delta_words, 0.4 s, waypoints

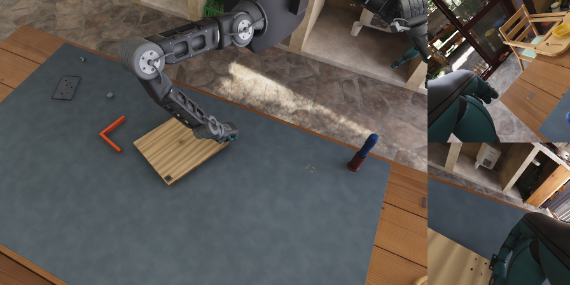R 48 1120 735, 1 100 1, 82 -1 57, 0, tips 18 39 105, 19 56 107, 6 44 65, -10 42 57. L 625 756 744, 0 100 0, -70 0 71, 96, tips 15 12 123, 21 -106 124, 4 -106 125, -13 -107 122. Base. Camera 1172, 0 84 54, 100 0 0

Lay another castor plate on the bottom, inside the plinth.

R left 2 down 4 away 3 tipright 1t500503500i501497498m500500500r500500500 B500500500
